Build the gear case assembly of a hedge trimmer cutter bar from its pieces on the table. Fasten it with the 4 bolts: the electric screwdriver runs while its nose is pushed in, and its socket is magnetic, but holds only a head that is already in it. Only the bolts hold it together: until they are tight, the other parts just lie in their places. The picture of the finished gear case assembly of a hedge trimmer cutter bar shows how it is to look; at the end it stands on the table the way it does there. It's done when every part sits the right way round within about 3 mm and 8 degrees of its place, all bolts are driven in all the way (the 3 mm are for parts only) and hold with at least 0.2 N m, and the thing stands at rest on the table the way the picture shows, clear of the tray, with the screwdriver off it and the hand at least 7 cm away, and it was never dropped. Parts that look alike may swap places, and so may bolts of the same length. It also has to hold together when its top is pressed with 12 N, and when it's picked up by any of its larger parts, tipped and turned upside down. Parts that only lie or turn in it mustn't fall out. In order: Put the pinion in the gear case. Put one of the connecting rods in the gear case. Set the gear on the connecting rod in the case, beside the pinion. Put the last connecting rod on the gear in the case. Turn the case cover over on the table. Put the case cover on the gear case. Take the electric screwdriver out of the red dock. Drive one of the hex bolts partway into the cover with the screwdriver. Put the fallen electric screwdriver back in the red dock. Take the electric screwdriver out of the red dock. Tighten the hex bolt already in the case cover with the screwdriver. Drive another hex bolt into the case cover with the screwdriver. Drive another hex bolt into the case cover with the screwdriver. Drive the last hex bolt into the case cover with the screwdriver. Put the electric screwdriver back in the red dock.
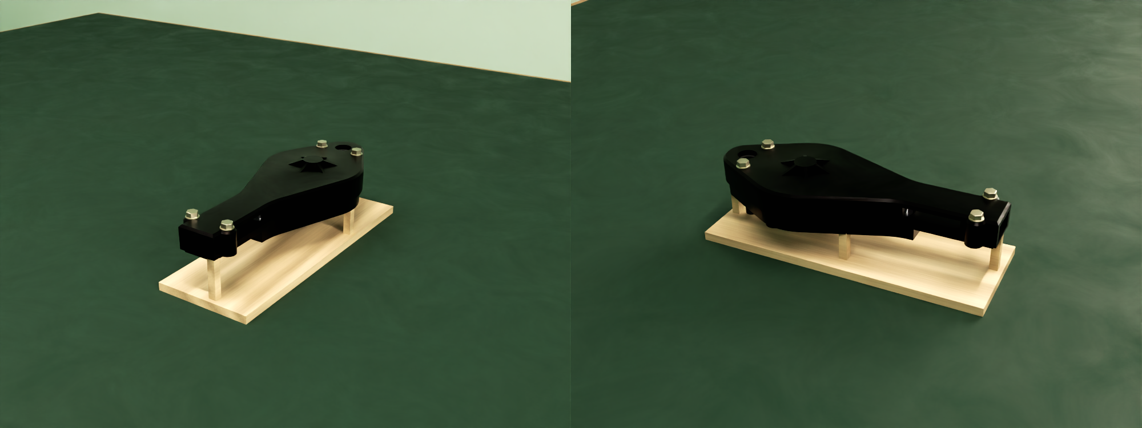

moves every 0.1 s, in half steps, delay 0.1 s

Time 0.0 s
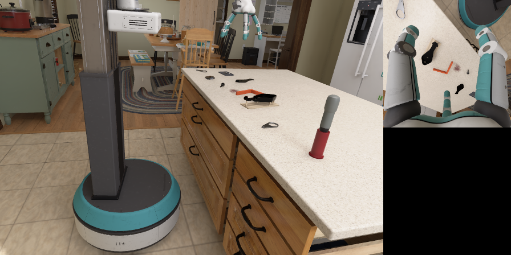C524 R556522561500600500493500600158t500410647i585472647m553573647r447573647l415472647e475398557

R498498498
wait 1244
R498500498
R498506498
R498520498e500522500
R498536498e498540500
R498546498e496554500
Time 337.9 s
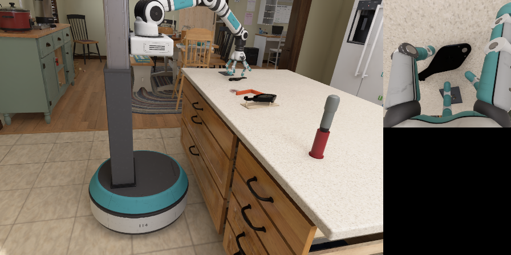C524 R584594698501600500430500572092t500446648i611464630m531544647r469544648l387463629e514480641

Rt500467500m517523501r481526500
Rt500470497m516521498r484522497
Rt500482497m512516497r489515497
Rt500492498
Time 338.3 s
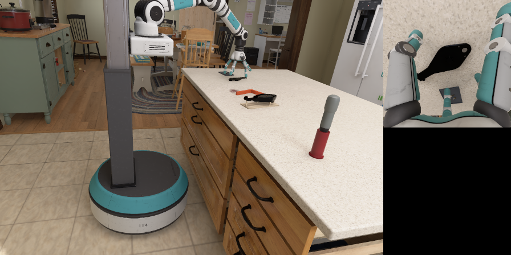C524 R584594698501600500430500572156t500412647i612464630m550568648r450570648l387463629e514480641

Rt500498499r497503499
hold
hold
hold
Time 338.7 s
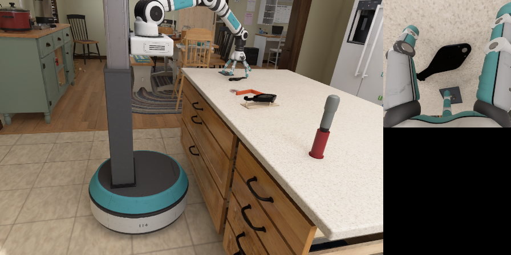C524 R584594698501600500430500572158t500410646i612464630m553573647r447573647l387463629e514480641

Rt500503500i501500499m499499500r501499500
R498498498t500507500m497496500r503496500
R496498498t500510500m495493500r505493500
R494498498498500500500t500511500m494492500r506492500
R496496498498502500500t500510500m494491499r506492499
R496498498498502498500t500507500m494491499r506492499
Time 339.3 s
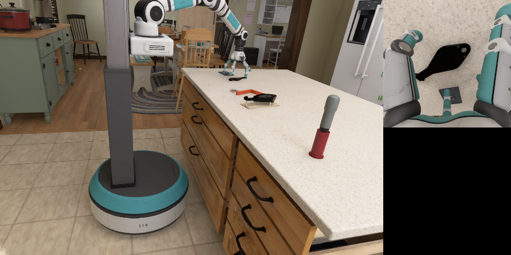C524 R583594698501600499431501572143t500422647i611464631m547565647r453564647l387463629e514480641

R496498498t500505500m494491500r506491500
R494498500t500504500m494492500r507491500
R494498502498502500500t500505500m493491500r507491500
Rt500507500m493491500r507491500
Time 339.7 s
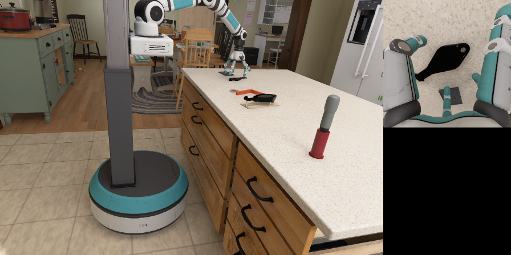C524 R582594698501600498431502573121t500429647i611464631m540554647r460554647l387463629e514480642

R496500500498502498500t500508500m493490500r507491500
R496500500t500508500m493490500r507490500
R496498500t500508500m493490500r507490500
R496498498498502498500t500508500m493490500r507490500
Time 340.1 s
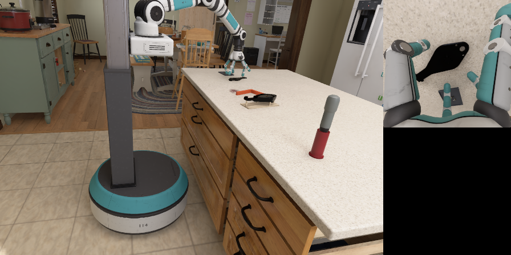C524 R582594699502600497432504573097t500438647i611464631m532543647r468544647l387463629e513481643

R494498498t500508500m493491495r507490495
Rt500509500m493490491r507490491
R498498500498502500500t500510500m496495494r504495494
R498498500t500511498m497496494r503496494
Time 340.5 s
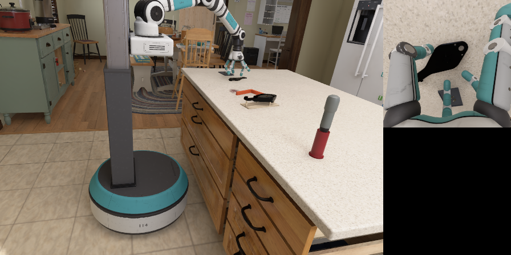C524 R581594699503600495433505574070t500448647i611464631m523531641r477531641l387463629e513481643

R496500500498500498500t500511494m498497495r502497495
R496498500498500498500t500512490
R496496500t500506494
R496496498498502498500t500505495
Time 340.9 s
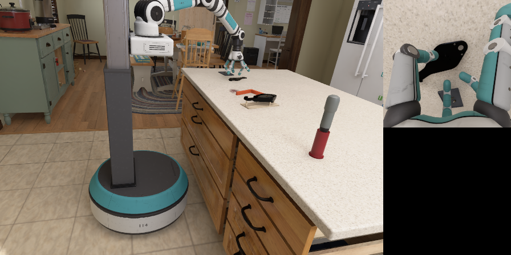C524 R581594699503600493434507574055t500463639i611464631m520527635r480527635l387463629e512482644

R494498498t500503499m499499499r501499499
R494498500t500506499i500499500m496495498r504495498l503501502
R496498500500502500500t500510497i497501503m494492496r506492496l506502505
R496498500498502500500t500499498i503499497m501501501r499501501l500500499
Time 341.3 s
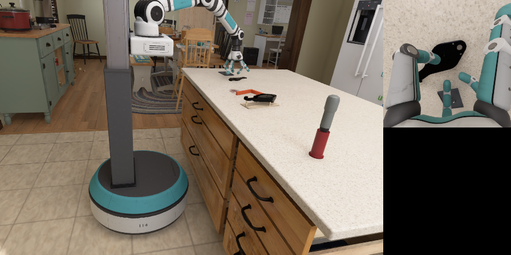C524 R580594700504600492434508575047t500468637i610464632m518525634r482525634l389464631e512481644

R496498498i503499497
R496498498t500494500
R498498496500500498500l498499499
hold
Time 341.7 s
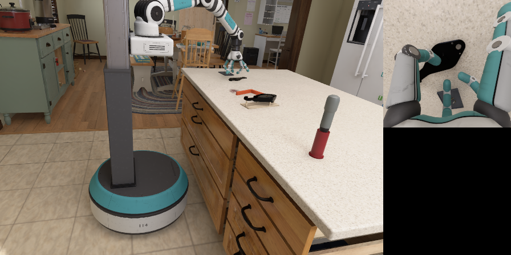C524 R580595700504600491435509575051t500466635i612463629m520527635r480527635l388464629e512481645

hold
hold
hold
hold
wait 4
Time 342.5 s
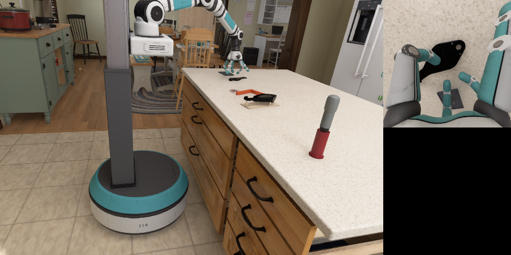C524 R580595700504600491435510575052t500466635i613463629m520527635r480527635l387463629e512481645

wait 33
R500502498
R500510498
R500522498
R502530498
R502532498
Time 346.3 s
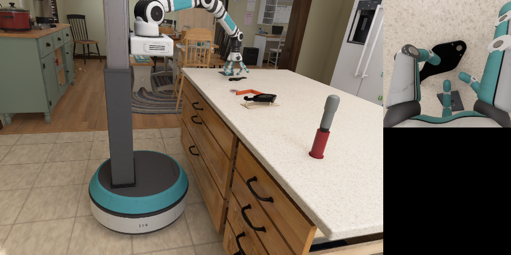C524 R580598700504600491435510575052t500466635i613463629m520527635r480527635l387463629e512485645

R500526498
R498516498
R496510498
hold
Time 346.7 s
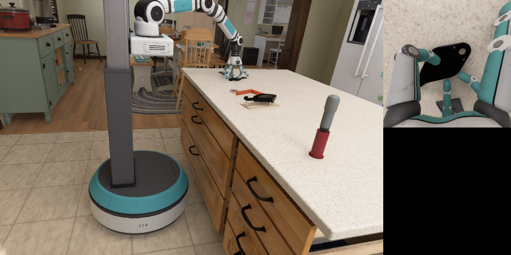C524 R580604700504600491435510575052t500466635i613463629m520527635r480527635l387463629e513489646

R498500498
Rt500501499
Rt500500499
hold
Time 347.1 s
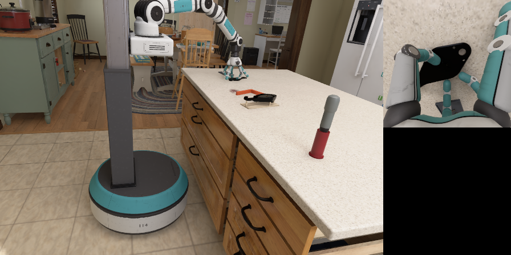C524 R580605700504600491435510575051t500466635i613463629m520527635r480527635l387463629e513489646

Rt500499501
hold
hold
hold
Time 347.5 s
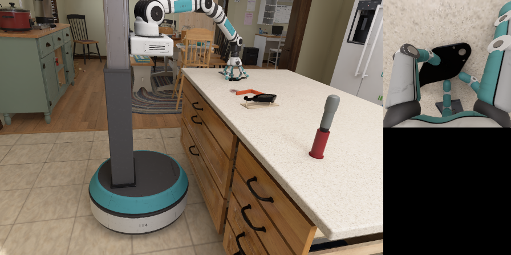C524 R580605700505600491435510575052t500466635i613463629m520527635r480527635l387463629e513489646

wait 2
R498502496
R498504496
R498504496
R498506496t500503499m498498498r501498498
Rt500501500m499500500r501500500
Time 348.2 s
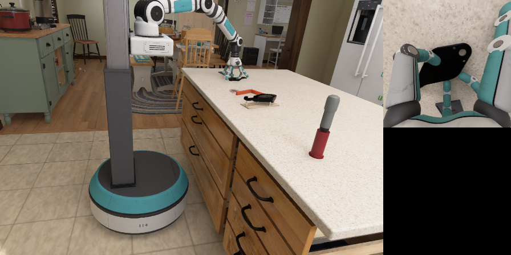C524 R580605699505599491435510575051t500467634i613463629m520527635r480527635l387463629e513489646

Rt500504499i497501502m498497499r502498499l501501501
Rt500506498i494502505m497495498r503496498l504502504
Rt500507497i494502505m496494497r504494497l507502506
Ri494502505
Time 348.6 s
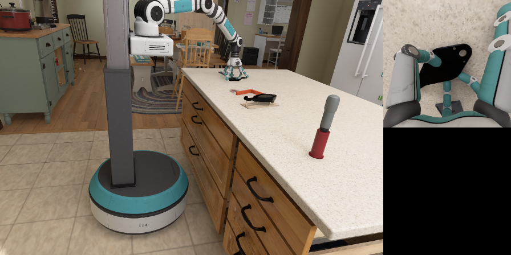C524 R580605699505599491435510575046t500471632i609464632m519526634r481526634l389464631e513489646

Ri494502505l506502505
Rt500504498i494502505m497495497r503495497l506502505
Rt500506497i494502504m497495496r503495496l506502505
Rt500503499i494502504m499497498r501497498l504501503
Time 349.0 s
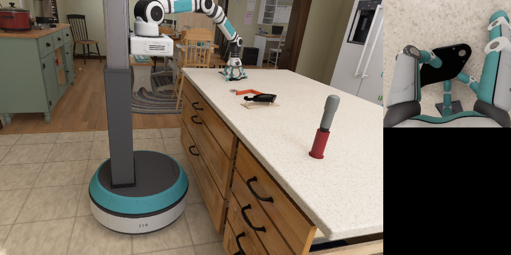C524 R580605699505599491435510575044t500471632i603466637m517525633r483525633l397466637e513489646

Rt500502499m500498499r500498499l499500499
Rl497499498
Rt500503499i501500500l497499497
Ri502499499l499499499
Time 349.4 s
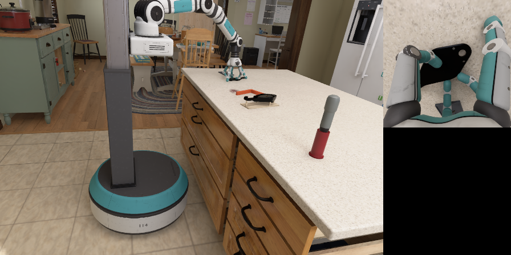C524 R580605699505600491435510575044t500470632i598468641m518525632r483525632l397466638e513489646

R498500498i503499498l499500499
R498498498l502501501
R500494498m500498500l502501501
R500490498t500503498r499498499l502501501
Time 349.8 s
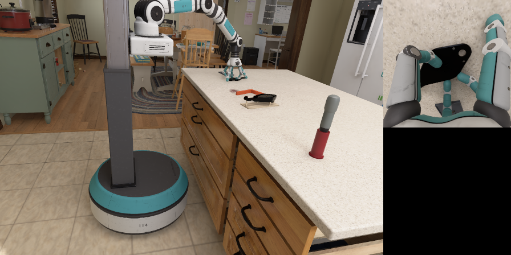C524 R580605699504600491435510575044t500470632i601467639m518525632r483525632l398467638e513489646

R498486498
R496484498
R498484498m501498500
hold
